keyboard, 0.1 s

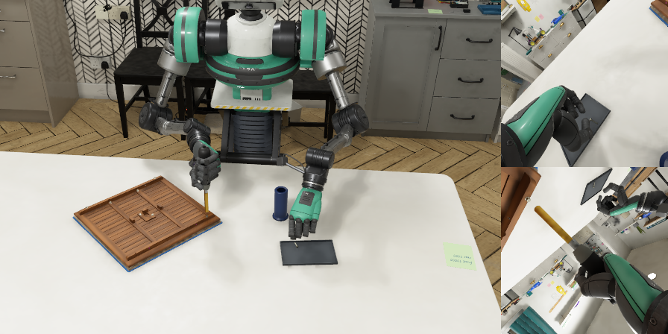R -155 834 1251, -44 1 -90, 88 21 -42, 0, tips 36 65 102, 20 38 69, 5 36 70, -9 30 67, -21 28 67. L 125 987 1213, -4 100 -2, 38 3 93, 3, tips 18 -34 106, 18 -60 107, 7 -43 74, -10 -40 66, -21 -39 59. Base. Camera 1027, 0 53 85, 100 0 0

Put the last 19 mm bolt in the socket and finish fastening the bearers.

L> q4 x1
